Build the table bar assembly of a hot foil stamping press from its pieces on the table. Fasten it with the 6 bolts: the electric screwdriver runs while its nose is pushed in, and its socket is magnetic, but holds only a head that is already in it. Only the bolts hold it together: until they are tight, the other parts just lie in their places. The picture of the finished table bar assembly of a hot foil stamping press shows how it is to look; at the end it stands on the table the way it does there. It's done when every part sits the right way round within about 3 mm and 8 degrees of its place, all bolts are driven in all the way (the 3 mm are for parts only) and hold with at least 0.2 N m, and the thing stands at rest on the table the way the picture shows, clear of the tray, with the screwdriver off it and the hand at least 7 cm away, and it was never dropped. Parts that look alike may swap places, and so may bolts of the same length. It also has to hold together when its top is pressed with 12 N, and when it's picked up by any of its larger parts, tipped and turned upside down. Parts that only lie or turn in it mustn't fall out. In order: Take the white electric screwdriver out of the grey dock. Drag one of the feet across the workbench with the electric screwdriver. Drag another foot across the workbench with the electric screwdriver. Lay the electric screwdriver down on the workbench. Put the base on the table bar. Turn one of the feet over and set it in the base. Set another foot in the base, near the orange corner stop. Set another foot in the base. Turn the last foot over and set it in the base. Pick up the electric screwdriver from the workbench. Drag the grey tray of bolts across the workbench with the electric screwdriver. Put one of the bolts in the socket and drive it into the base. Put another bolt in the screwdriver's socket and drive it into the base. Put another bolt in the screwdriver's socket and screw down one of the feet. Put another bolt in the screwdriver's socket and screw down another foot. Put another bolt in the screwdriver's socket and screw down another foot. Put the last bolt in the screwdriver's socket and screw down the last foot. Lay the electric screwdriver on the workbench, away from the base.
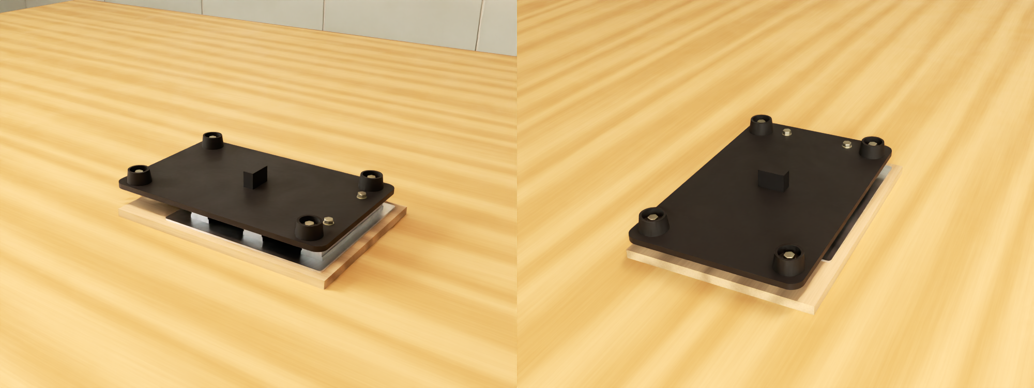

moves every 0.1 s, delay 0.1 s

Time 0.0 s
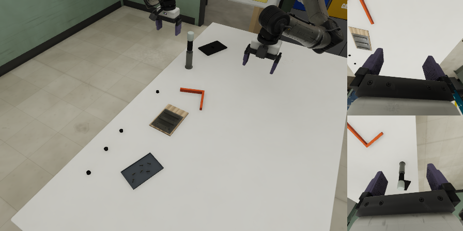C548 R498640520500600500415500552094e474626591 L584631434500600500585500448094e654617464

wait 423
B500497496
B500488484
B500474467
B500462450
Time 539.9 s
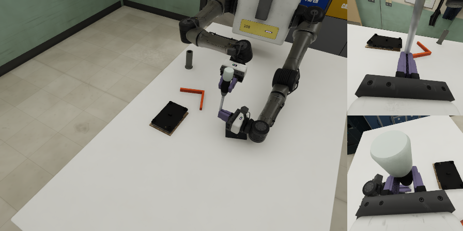C548 R554651426453541422414500552031e524642525 L554689429419500559559500581002e636675468

R500498499
R500498499
hold
hold
hold
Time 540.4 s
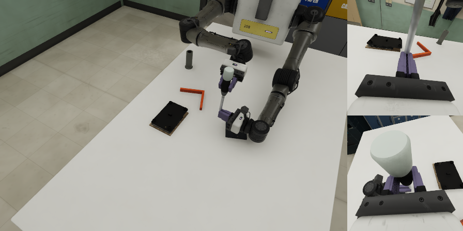C548 R553651426453541422414500552031e524642525 L554689429419499559559500581002e636675468

R500500499
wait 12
L499500500500500500514
L499500500500500500508
hold
L500499500
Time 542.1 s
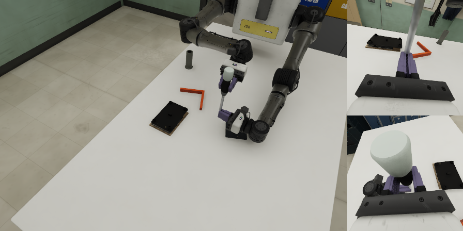C548 R553651426453542422414500552031e524642525 L554689429419499559559500581002e636675468

hold
L500500499
R500499500
R500496500 L503499497
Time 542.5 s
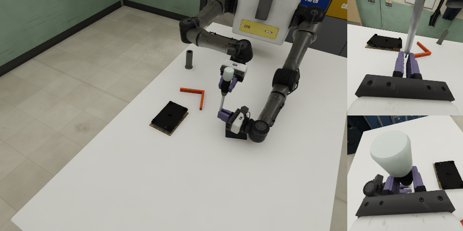C548 R554651426453542422414500552031e524642525 L554689428419499559559500581010e636675468

R500492500 L507499494
R493489499 L509501492496500495500
R483490499 L508503493491500488500
R469497500 L505504495487500481500
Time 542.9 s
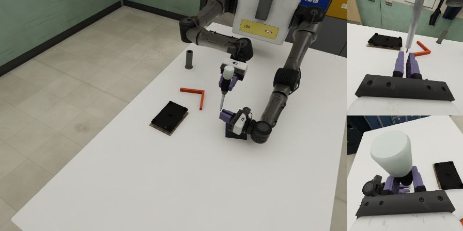C548 R550647426453542422414500552031e523640526 L557689426420510559559501581010e639675467

R459507500e480503515 L504506497484500477500
R451513499 L505506497482501476500e510494492
R449511499 L506506497482503476500
R450508500 L507503496481506477500
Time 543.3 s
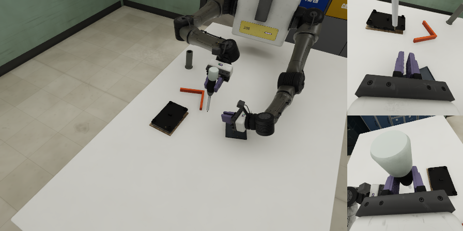C548 R534651426453542422414500552031e514641533 L559691425429546553560500580010e643672464

R451512501 L509508496481508478500
R450510502 L509504499480511480500
R449511502 L509504500481514481500
R450512502 L508502499481518485500
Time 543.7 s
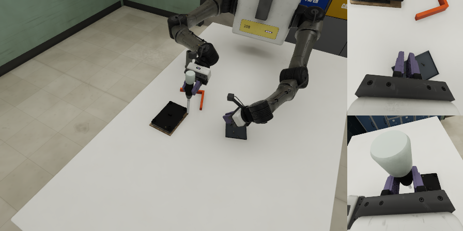C548 R512656426453542422414500552031e508645540 L563694424455578543571502570010e640665462

R453512501e491503512 L507501497482521489500
R455513502 L506501497483524492500
R457513503 L505502498485526495500
R465515502 L505502498486526497500
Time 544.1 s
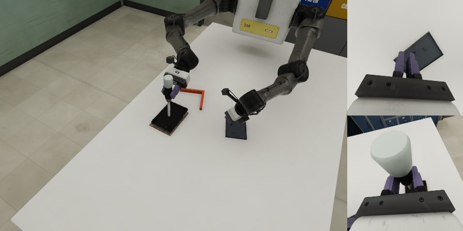C548 R492662427453542422414500552031e505647545 L566694423480593530590506543010e637659462

R477514500 L505500498486527497500
R489513499 L505500497486527497500
R497510498 L504501497486527497500
R500506499 L503501497487527497500
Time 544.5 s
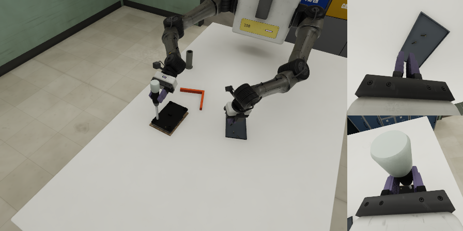C548 R483668427453542422414500552031e505650545 L568695422493599515600507503010e638659461

L503501498488527498500
L503501498490528499500
L503501499493529499500
L502500499496530500500e509498494
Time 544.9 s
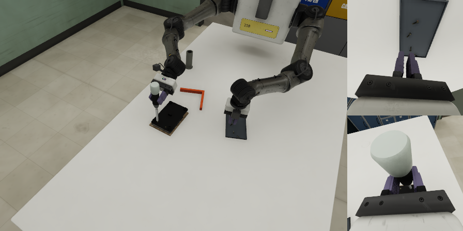C548 R483669427453542422414500552031e505650545 L569695421498600499590501456010e642660460

Re499497500 L501500499498530500500
L503499499499530500500
L502499500500531500500
L502501500500531500500
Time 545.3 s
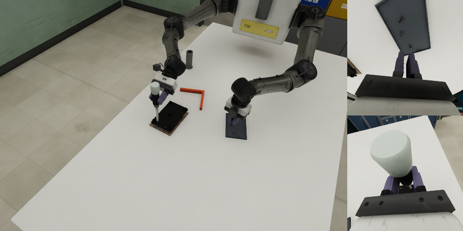C548 R483669427453542422414500552031e505649545 L570695421497600497566500425010e645658458

L502500501500530500500
L502500500500530500500
L502500500500530500500
L502500500500530500500
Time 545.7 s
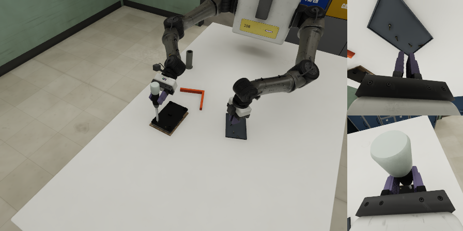C548 R483669427453542422414500552031e505649545 L571695421496600499526500403010e646658457

L502500501500531500500
L502500501500531500500
L503500501500531500500
L503500500500530500500
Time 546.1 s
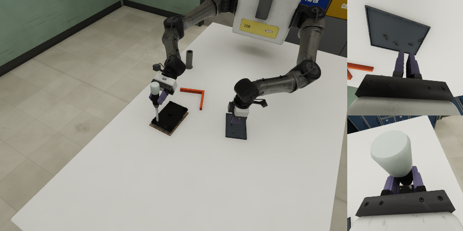C548 R483669427453542422414500552031e505649545 L572695422496600500480500402010e648658457

L503500500500530500500
L502501500500530500500
L502501500500531500500
L501501499500531500500
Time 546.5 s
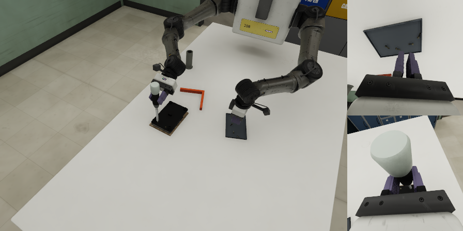C548 R483669427453542422414500552031e505649545 L573696422497600502439500421010e648657456

L500502499500530500500
L499503499500530500500e498495499
L500503500500530500500
L501502500500531500500
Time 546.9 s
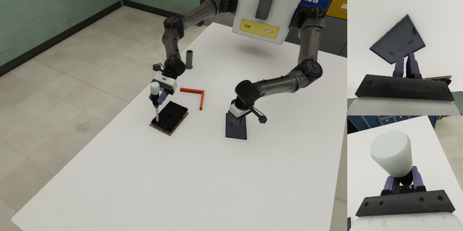C548 R483669427453542422414500552031e505650545 L573697422498600503410499456010e648655456

L501502500500531500500
L500503500500530500500
L500503500500530500500
L500503500500530500500
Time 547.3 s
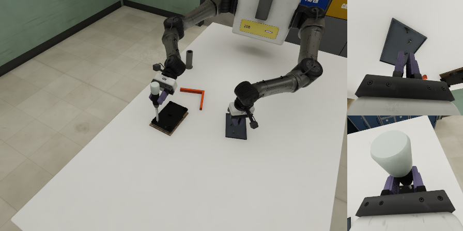C548 R483669427453542422414500552031e505650545 L574698422500600504400500500010e647655456

L500503499500529500500
L500510500500522500500
L500519501500514500500
L500520501500507500500
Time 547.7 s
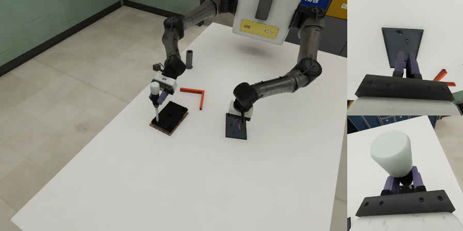C548 R483669427453542422414500552031e505650545 L574701422501600504407500536010e647657457

L499514500
L499507499
hold
hold
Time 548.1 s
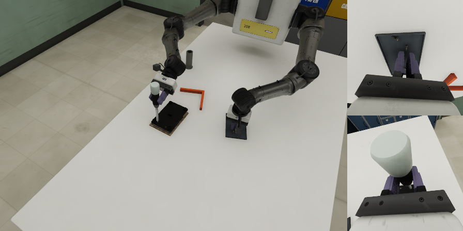C548 R483669427453542422414500552031e505650545 L574707422501600504408500540010e646659458

hold
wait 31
R499500500
R499502499499500501500
R500504499
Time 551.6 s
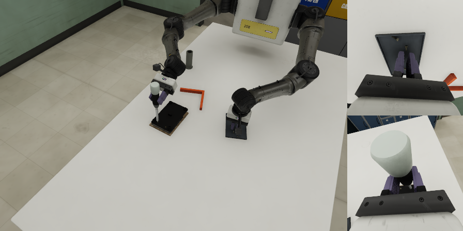C548 R483669427453542422414500552031e505650545 L574707422501600504408499539010e646659458

R501503499
R500501499
hold
hold
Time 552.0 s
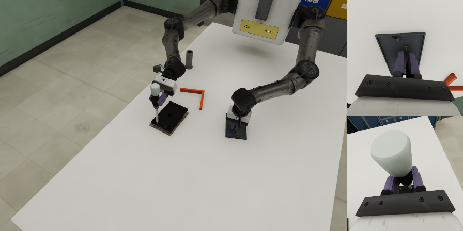C548 R483671427453541422414500552031e505651545 L574707422501600504408499539010e646659458

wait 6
R500500500
R500501500
R500502500
R500503500
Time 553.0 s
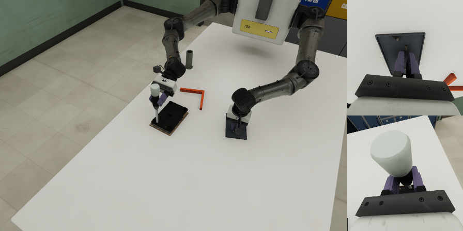C548 R483671427453541422414500552031e505651545 L574707422501600504408499539010e646659458

R500503500
R500502500
R500503501
R500504501
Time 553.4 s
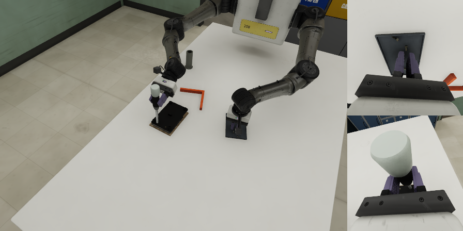C548 R483672427453541422414500552031e505652545 L574707422501600504408499539010e646659458

R501506501
R501506501
R501506501
hold
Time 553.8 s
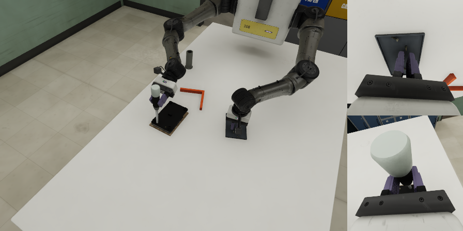C548 R483673427453540421414499551031e505653546 L574707422501600504408499539010e646659458

hold
hold
hold
R500505500
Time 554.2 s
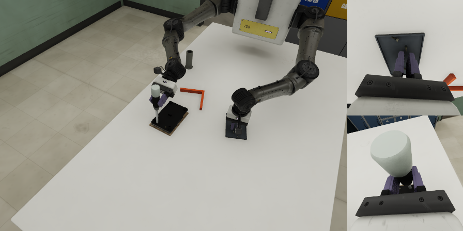C548 R483673427453540422414500552031e505653546 L574707422501600504408499539010e646659458

hold
R500505501
hold
hold
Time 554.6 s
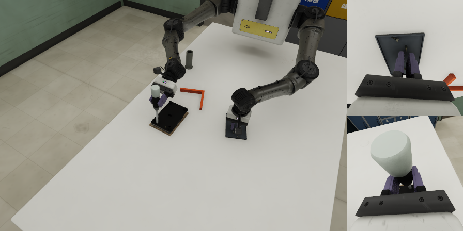C548 R483673427453540422414500552031e505653546 L574707422501600504408499539010e646659458

R500505501
hold
hold
R500505501
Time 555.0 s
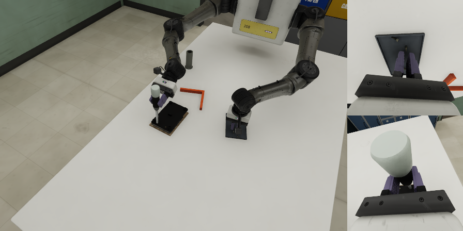C548 R483673427453540421414500552031e505653546 L574707422501600504408499539010e646659458

hold
hold
R501505501
hold
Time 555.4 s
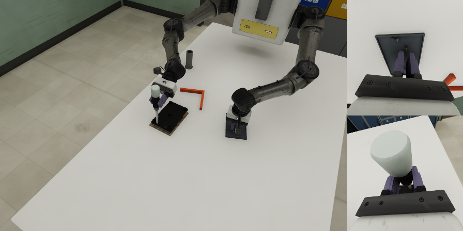C548 R483673427453540421414500552031e505653546 L574707422501600504408499539010e646659458

hold
R500505500
R500506500
hold
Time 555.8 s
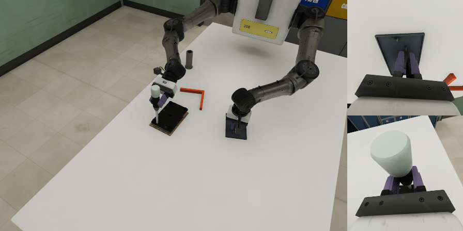C548 R483673427453540422414500552031e505653546 L574707422501600504408499539010e646659458

hold
R501506501
hold
R500505501
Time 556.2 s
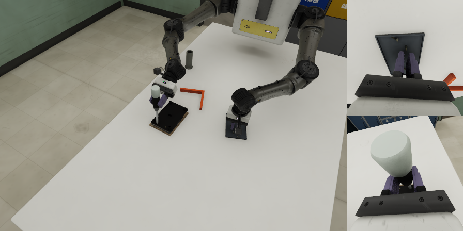C548 R483674427453540422414500552031e505653546 L574707422501600504408499539010e646659458

hold
hold
R500506501
hold
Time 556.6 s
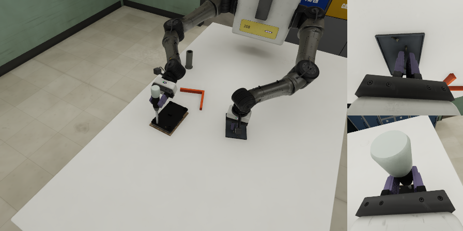C548 R483674427453540422414500552031e505653546 L574707422501600504408499539010e646659458

hold
hold
hold
hold
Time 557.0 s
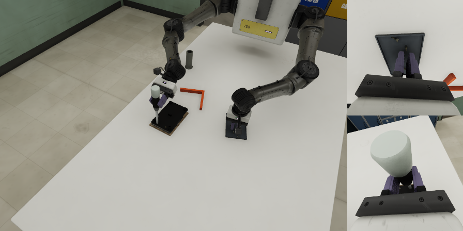C548 R483674427453540421414500552031e505653546 L574707422501600504408499539010e646659458

hold
hold
hold
hold
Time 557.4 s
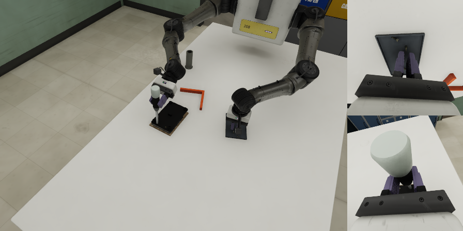C548 R483674427453540421414500552031e505653546 L574707422501600504408499539010e646659458

hold
hold
hold
hold
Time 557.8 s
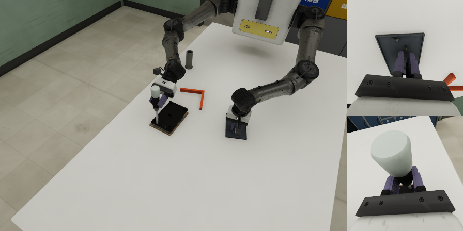C548 R483674427453540421414500551031e505653546 L574706422501600504408499539010e646659458

R501505501
hold
hold
hold
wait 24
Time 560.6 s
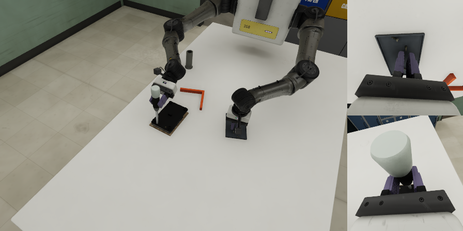C548 R483674427453540422414500552031e505653546 L574706422501600504408499539010e646659458

hold
hold
hold
hold
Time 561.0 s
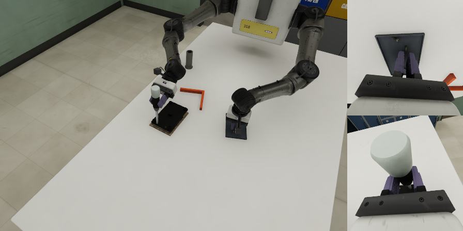C548 R483674427453540422414500552031e505653546 L574706422501600504408499539010e646659458

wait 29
R500503501
R500501500501498500500
R500499499501497500500
R500498498500496500500
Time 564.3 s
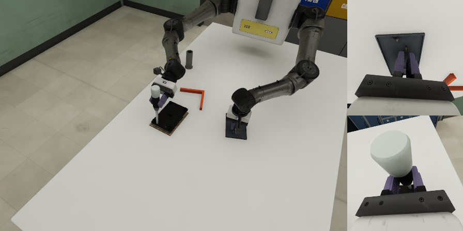C548 R483673427454541421413499550031e505653546 L574707422501600504408499539010e646659458

R500498498500497500500
R500498499
L500500499
R499497500
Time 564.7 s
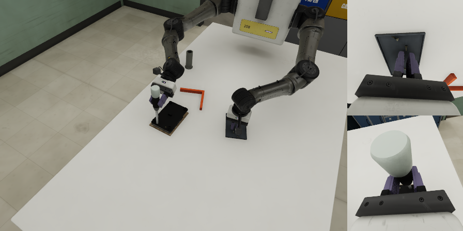C548 R483673427456541420412499547031e505652546 L574707422501600504408499539010e646659458

R499496500
hold
R499496499
R499498499
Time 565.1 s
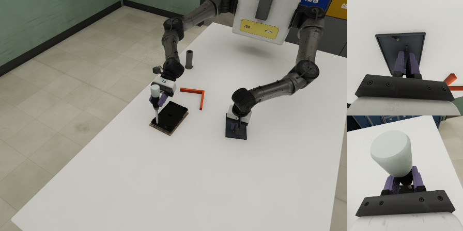C548 R483672427457541420412499547031e505652546 L574707422501600504408499539010e646659458

R500496499
R501495500
R500490500e499492499 L500503500
R499486499500502500500 L501507499500501500500
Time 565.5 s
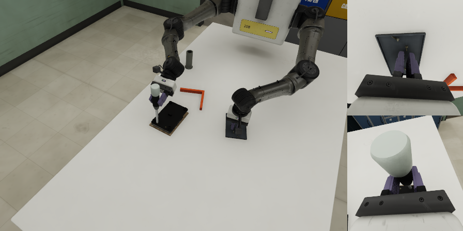C548 R483670427457541420412499547031e504650546 L574707422501600504408499539010e646659458

R499483499500503500500 L501509499
R500485499500503500500 L501510499500501500500
R500487500500502500500 L500507500
R499491501500502500500
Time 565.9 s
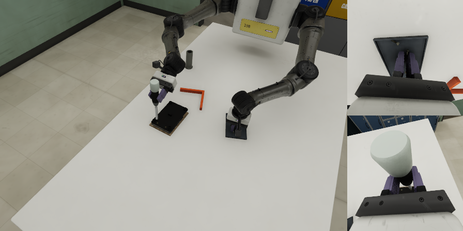C548 R483664426453541422414499551031e505647545 L575711422501600504409499541010e646660458

R499494500
hold
hold
L500500500500500500497
hold
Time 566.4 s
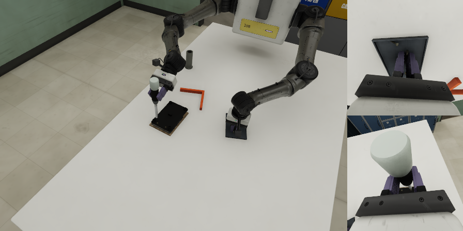C548 R483663427453541422414500552031e505647545 L575711422501600504409499541010e646660458

hold
hold
L500500499500500500497
hold
